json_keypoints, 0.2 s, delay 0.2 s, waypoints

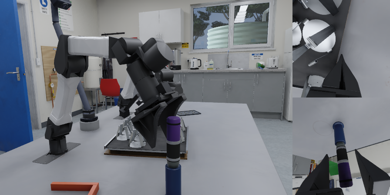R 520 -439 149, 52 -16 -84, 29 96 0, 68. L 359 49 30, 1 -5 -100, -16 99 -5, 0. Camera 672 -941 344, -34 93 -16, 94 34 -3
{"right": {"points": [457.4, -420.1, 250.0, 507.1, -481.2, 149.3, 532.7, -397.0, 149.3]}, "left": {"points": [357.3, 55.4, 149.9, 357.5, 59.3, 29.6, 360.6, 39.6, 30.6]}}

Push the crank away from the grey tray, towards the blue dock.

{"right": {"points": [457.6, -420.1, 250.5, 507.2, -480.6, 149.4, 531.9, -396.1, 149.3]}, "left": {"points": [357.3, 54.1, 147.5, 357.8, 59.3, 27.2, 360.8, 39.6, 28.0]}}
